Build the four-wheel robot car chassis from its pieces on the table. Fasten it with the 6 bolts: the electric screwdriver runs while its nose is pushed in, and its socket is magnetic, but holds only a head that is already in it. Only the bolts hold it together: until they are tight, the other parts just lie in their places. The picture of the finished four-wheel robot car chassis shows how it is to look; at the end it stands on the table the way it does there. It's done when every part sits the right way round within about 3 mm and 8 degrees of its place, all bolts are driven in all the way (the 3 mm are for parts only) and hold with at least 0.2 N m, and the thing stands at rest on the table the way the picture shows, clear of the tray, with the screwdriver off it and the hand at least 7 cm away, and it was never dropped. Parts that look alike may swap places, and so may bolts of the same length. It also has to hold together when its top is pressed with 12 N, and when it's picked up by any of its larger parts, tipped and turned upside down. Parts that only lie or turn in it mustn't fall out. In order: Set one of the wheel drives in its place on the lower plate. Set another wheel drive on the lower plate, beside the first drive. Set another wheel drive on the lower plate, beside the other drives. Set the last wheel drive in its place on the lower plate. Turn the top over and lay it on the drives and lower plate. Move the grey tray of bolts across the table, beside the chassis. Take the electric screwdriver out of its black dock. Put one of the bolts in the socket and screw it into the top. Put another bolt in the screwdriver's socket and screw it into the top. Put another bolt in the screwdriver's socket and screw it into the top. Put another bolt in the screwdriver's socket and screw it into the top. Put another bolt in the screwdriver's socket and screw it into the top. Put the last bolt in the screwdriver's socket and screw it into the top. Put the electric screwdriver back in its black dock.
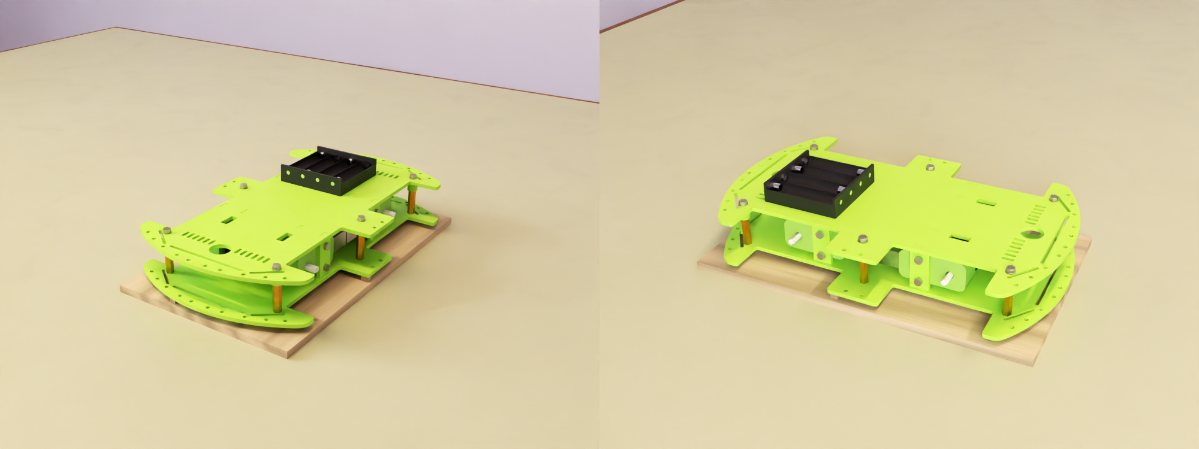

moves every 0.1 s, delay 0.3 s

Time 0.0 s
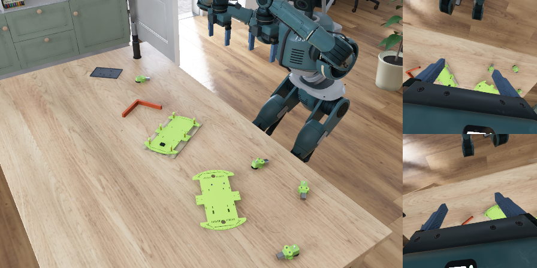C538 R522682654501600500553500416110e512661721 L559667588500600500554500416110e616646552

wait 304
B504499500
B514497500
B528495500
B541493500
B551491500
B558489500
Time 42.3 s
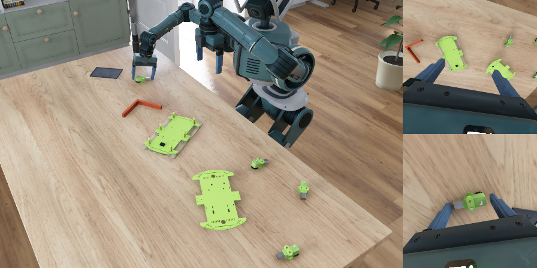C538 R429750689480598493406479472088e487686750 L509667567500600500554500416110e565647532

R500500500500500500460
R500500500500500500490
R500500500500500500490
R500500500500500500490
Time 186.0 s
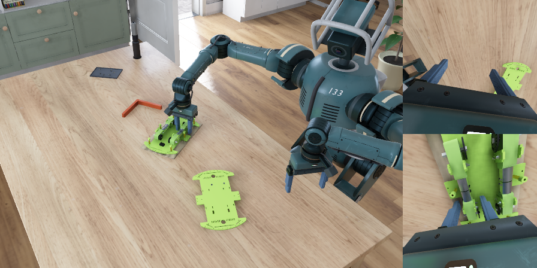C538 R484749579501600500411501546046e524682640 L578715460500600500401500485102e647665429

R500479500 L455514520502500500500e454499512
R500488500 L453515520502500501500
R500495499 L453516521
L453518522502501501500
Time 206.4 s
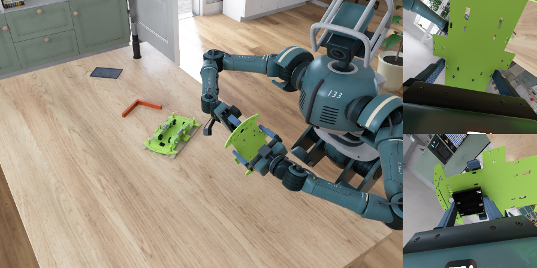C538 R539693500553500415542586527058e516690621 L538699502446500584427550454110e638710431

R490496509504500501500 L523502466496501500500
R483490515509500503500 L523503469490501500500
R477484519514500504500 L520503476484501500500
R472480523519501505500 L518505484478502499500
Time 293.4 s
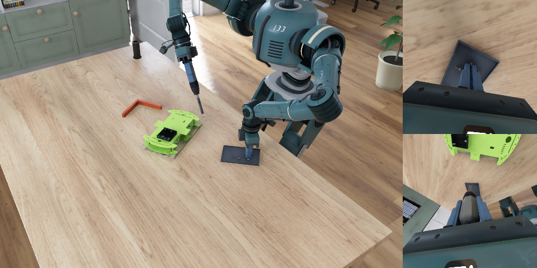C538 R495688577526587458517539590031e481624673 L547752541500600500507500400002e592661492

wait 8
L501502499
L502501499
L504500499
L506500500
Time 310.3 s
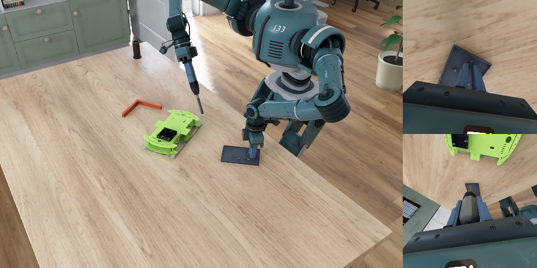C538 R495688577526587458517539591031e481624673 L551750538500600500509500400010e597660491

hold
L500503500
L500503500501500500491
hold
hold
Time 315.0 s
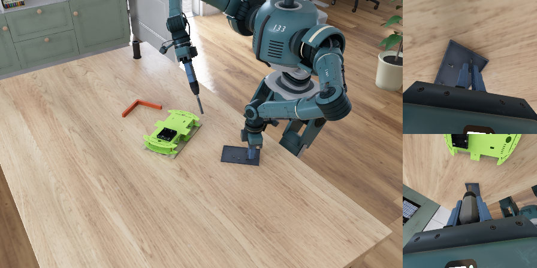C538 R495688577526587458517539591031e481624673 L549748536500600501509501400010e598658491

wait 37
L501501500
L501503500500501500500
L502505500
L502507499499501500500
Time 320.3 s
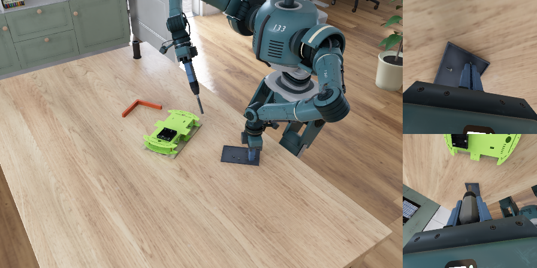C538 R495688577526587458517539590031e481624673 L550752536500600500507500400002e597660491

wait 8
L499502498
L497501497
L495500495
L494500495
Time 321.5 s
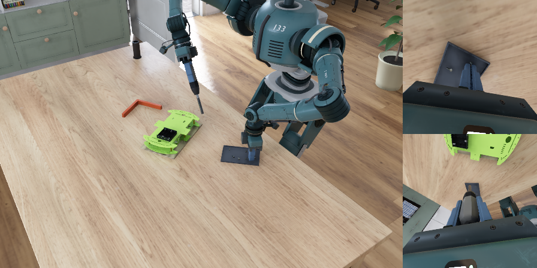C538 R495688577526587458517539590031e481624673 L550752536500600500507500400002e597660491

L495500496
L497500498
hold
hold
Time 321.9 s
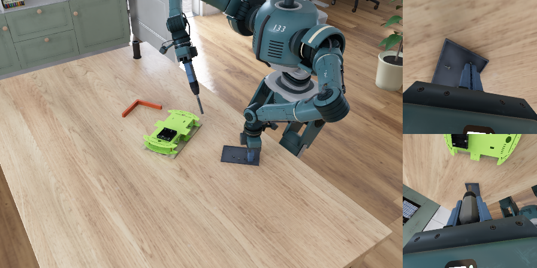C538 R495688577526587458517539591031e481624673 L548752535500600500507500400002e597659491

hold
hold
hold
hold
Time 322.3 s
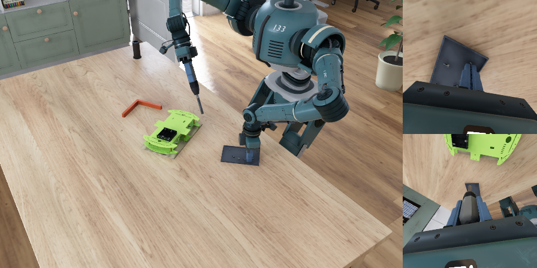C538 R495688577526587458517539591031e481624673 L547752534500600500507500400002e596659491

hold
hold
L500500500500500500515
L500500500500500500508
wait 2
L500499500
L499495500
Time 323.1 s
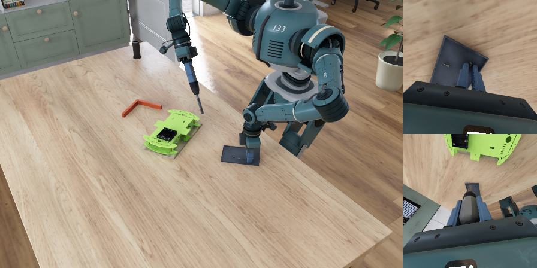C538 R495688577526587458517539591031e481624673 L547752534500600500507500400012e596659491

L497491500
L496489500
L496491499
L498495499
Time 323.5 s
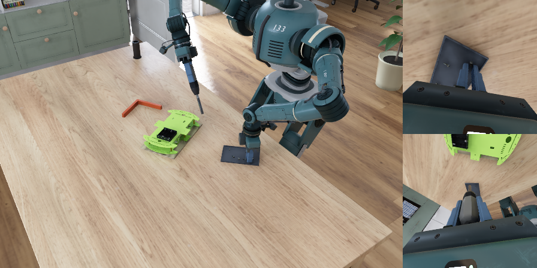C538 R495688577526587458517539591031e481624673 L547751534500600500507500400010e596659491

hold
hold
hold
hold
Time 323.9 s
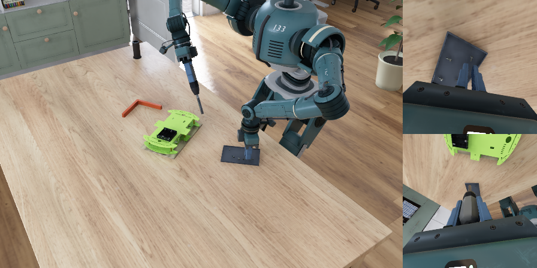C538 R495688577526587458517539591031e481624673 L546747534500600500507500400010e597657491

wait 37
L501501501
L501503501
L503506500
L504508499500499500500
L504508499
L503508499
L501506500
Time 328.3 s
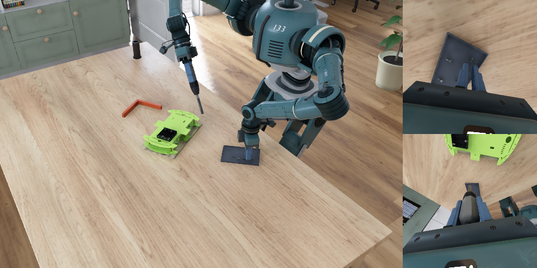C538 R495688577526587458517539591031e481624673 L546748534500600500507500400010e597658491

L500504500
L499503501
L499504501500500500490
hold
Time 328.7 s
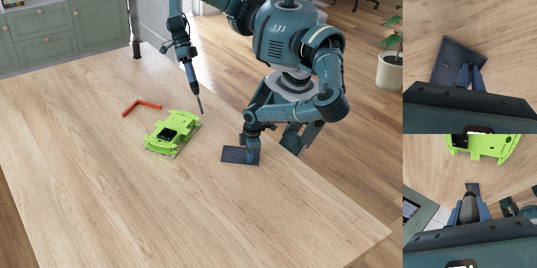C538 R495688577526587458517539591031e481624673 L547752534500600500508500400010e597660491

hold
hold
hold
hold
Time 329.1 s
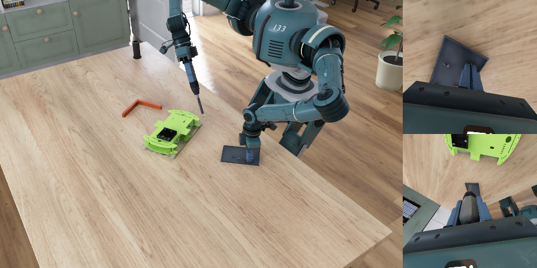C538 R495688577526587458517539590031e481624673 L547752534500600500508500400002e596660491

hold
hold
hold
hold
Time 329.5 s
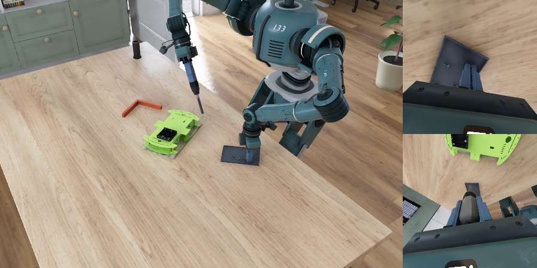C538 R495688577526587458517539590031e481624673 L547752534500600500508500400001e597660491

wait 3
L500503499
L500502499
L503501499
L506500499
L507500500
L505500501
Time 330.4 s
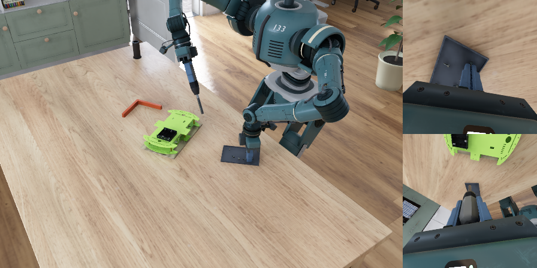C538 R495688577526587458517539590031e481624673 L547752534500600500508500400002e597660491

L503500501
hold
hold
hold
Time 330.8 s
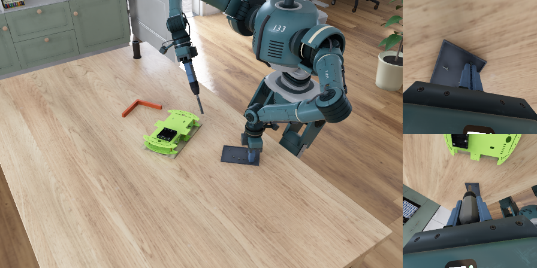C538 R495688577526587458517539591031e481624673 L549752534500600500508500400002e598660491

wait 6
L500500500500500500515
L500500500500500500508
hold
hold
hold
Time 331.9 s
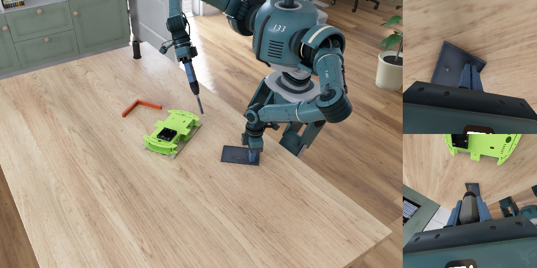C538 R495688577526587458517539591031e481624673 L550752534500600500508500400003e599660491

L499496500
L498492500
L497490499
L496490499
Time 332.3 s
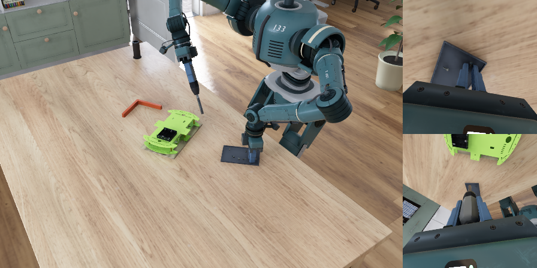C538 R495688577526587458517539591031e481624673 L550751534500600500508500400010e599660491

L498493500
L499497500
hold
hold
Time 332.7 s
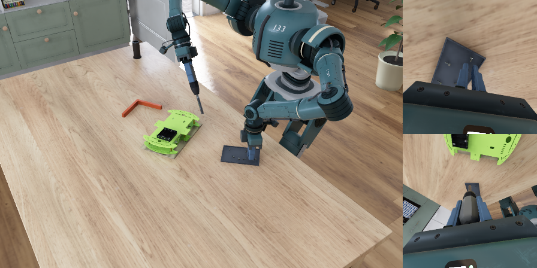C538 R495688577526587458517539591031e481624673 L548747534500600500508500400010e599658491

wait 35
L501502500
L502504501
L503507501500499500500
L503509500
L503509499500499500500
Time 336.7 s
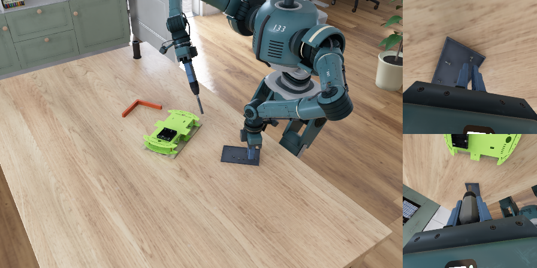C538 R495688577526587458517539591031e481624673 L548747534500600500508500400010e599658491

L502507500e498500500
L501505500
hold
L500503500
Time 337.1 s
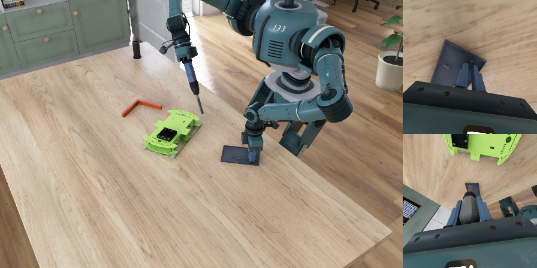C538 R495688577526587458517539591031e481624673 L550751534500600500509500400010e599659491

L500503500500500500490
hold
hold
hold
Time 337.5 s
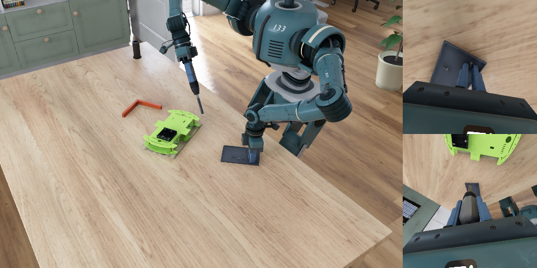C538 R495688577526587458517539590031e481624673 L550752534500600500509500400010e598659491

hold
hold
hold
hold
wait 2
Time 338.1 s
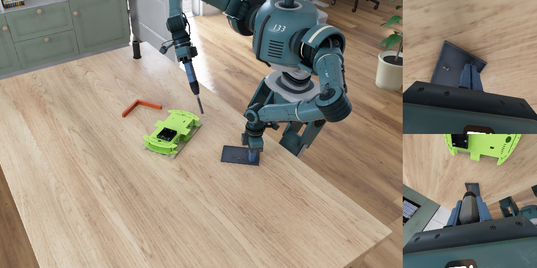C538 R495688577526587458517539590031e481624673 L550752535500600500509500400002e598659491

hold
hold
hold
hold
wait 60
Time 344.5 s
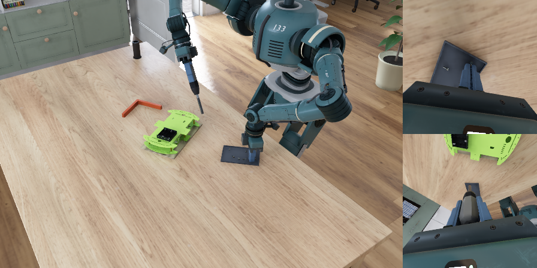C538 R495688577526587458517539590031e481624673 L550752535500600500509500400002e598659491

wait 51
R501499499 L500502500
R502500496 L500496500
R506502492 L500487500501499500500
R513505483 L497478500503495501500
R519507475499500499500 L494475502505490503500
R520510472 L489482503508482504500
R517512476 L484490504512476505500
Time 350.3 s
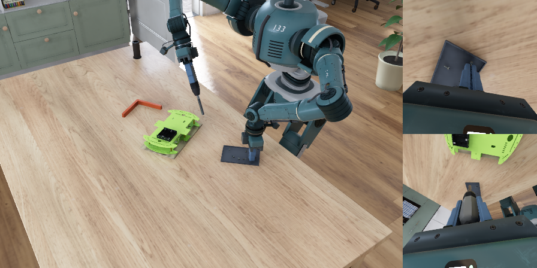C538 R496689575526587458517539591031e481624671 L550749534500600501510501400002e599658491

R512511484 L482495505515473504500
R506508492 L483496505516473504500
R502504497 L482496506516472503500
L482496506517472501500e507503500
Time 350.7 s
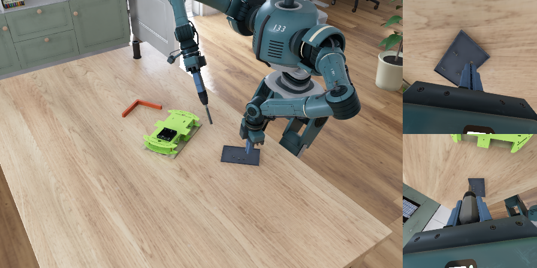C538 R504693564527586457517539590031e481623659 L545741536493599512533513407002e605656490

L482496506518474500500
L483495506519474499500
L483495506520474498500
L482494506521475497500
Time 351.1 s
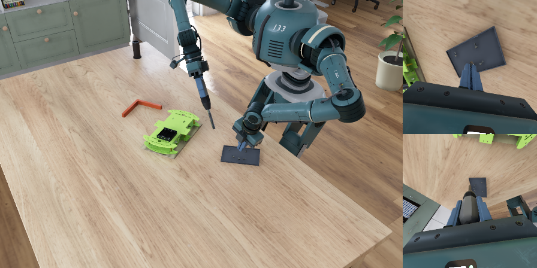C538 R505696562527586457517539590031e481624656 L538740538482594530566534433002e609659490

L482494505521477495500
L482494505522477494500
L482494505523478493500
L483495505523480492500
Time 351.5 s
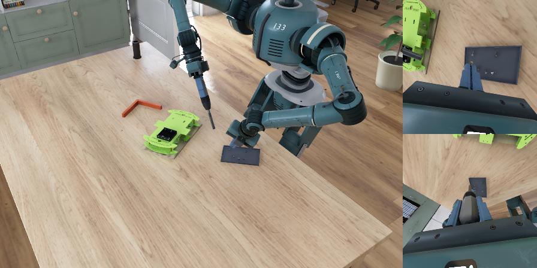C538 R505696562527586457517539590031e480623656 L530738541471583547586545474002e611662490

L483494504524481491500
L483494505525482491500
L484494505525483490500
R500499500 L485495504523485490500e494512502
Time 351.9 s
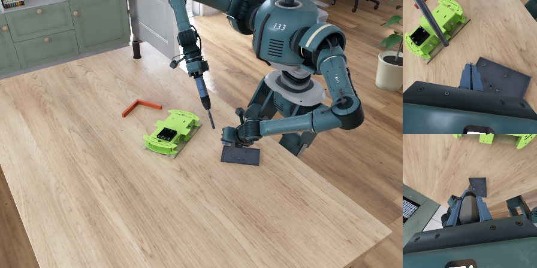C538 R505696562527586457517539590031e480623656 L523735543462569561592536517002e610667491

L488496503517489492500
L492497502511493495500
hold
hold
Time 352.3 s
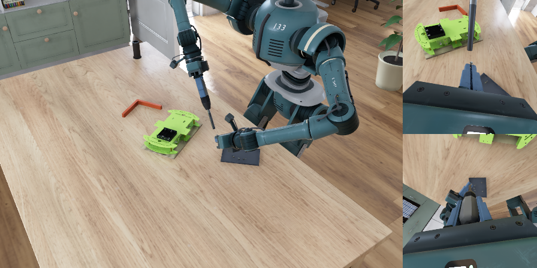C538 R505696562527586457517539590031e480623656 L516733545454551573587509548002e608673492

hold
hold
hold
hold
hold
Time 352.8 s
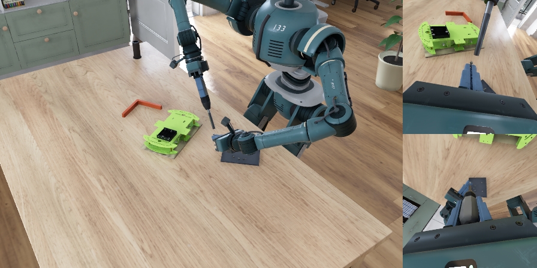C538 R505696562527586457517539590031e481624656 L514732545452546574584500554002e607674492

hold
L500500500501500500500
hold
L500500500500500500500
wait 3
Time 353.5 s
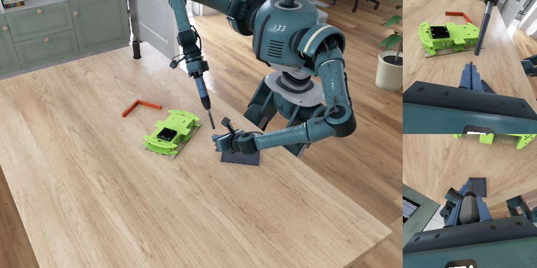C538 R505696562527586457517539590031e481624656 L514732545452546575584500554002e607675492

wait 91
L501496501
L504491502499500499500
L504489503
L502490502
L499493502
L498495502
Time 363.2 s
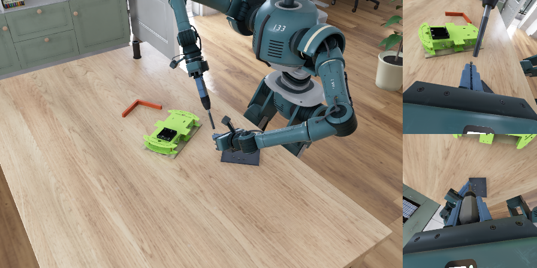C538 R505696562527586457517539590031e481624656 L515730546452547574584500554002e608673492

L498497502
L499498502
L498499503
L498500503
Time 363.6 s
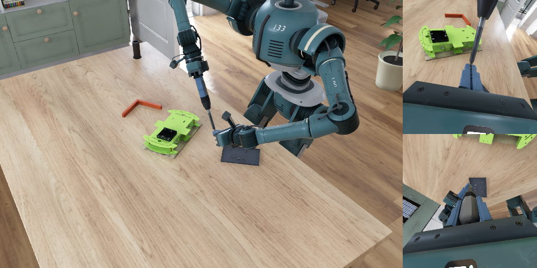C538 R505696562527586457517539590031e481624656 L515727546452547574584500554002e608671491

L499499502497500498500
L500498500492500495500
L500497500489500493500
L500497500488500492500
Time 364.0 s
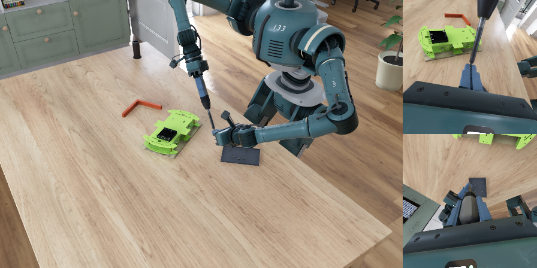C538 R505695562527587458517539590031e481624656 L514727547453548574584500554002e607671491

R501500499497492504500 L500497500490500493500
R501500498492478511500 L500497500
R500501498489468515500
R500501499488464517500
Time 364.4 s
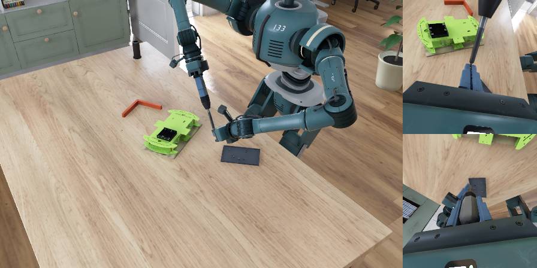C538 R505695562527587458517539591031e481624656 L514727547458562566584500554002e604663490

R500500499487463518500 L500499501500500500500
R500500499487464518500
R500500499487464517500
R499500499487464517500
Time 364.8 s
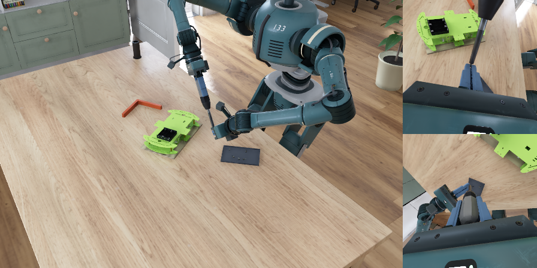C538 R505695562527587458472549583031e479628657 L514726546460567563584500554002e602660490

R499500499489470515500e498507501
R500499499492478511500 L500500501
R500499499495487507500
R500499499497494504500
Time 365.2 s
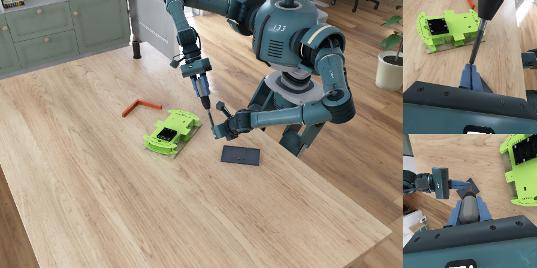C538 R505695562527586457424547545031e477634658 L514726546460567562584500554002e602660490

R500499500498499501500
hold
hold
R500499499
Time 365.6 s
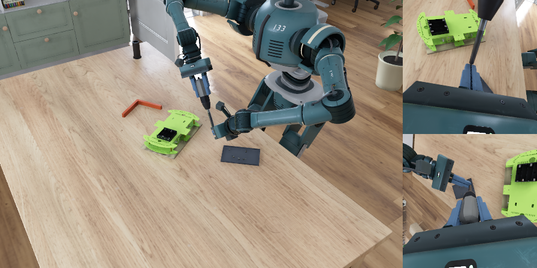C538 R504696562527586458411539523031e477635658 L514726546460567562584500554001e602660490

hold
hold
hold
hold
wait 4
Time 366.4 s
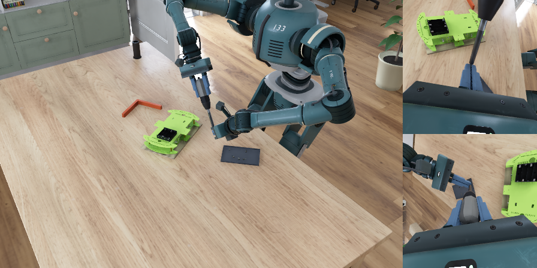C538 R505696562527586457411540523031e477635658 L514726547460567563584500554001e602660490

hold
hold
hold
hold
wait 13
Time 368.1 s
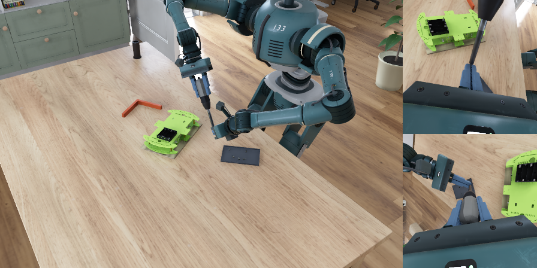C538 R505696562527586457411540523031e477635658 L514726547460567563584500554001e602660490

hold
hold
hold
hold
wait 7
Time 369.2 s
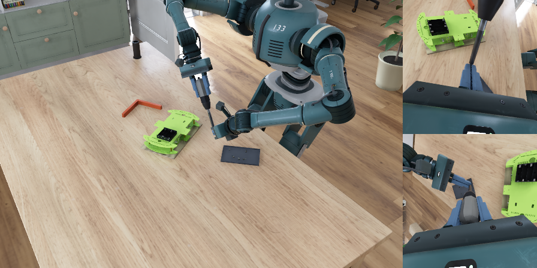C538 R505696562527586457411540523031e477635658 L514726547460567563584500554001e602660490

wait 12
L500501500500500500514
L500501500500500500509
hold
hold
hold
R499497501 L503500497500499499500
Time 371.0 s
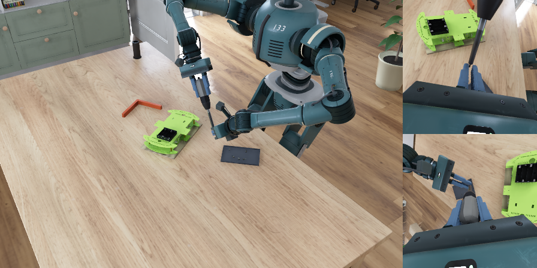C538 R504695562527586457411540523031e477635658 L515727547460567563584500554010e602660490

R498495503 L507499493500498497500e505493499
R495491505501501500500 L513502490499493491500
R493489506503503500500 L518505489497488485500
R487492507509509501500 L520509491496483480500
R483498507515515501500 L521511494495480477500e496479501
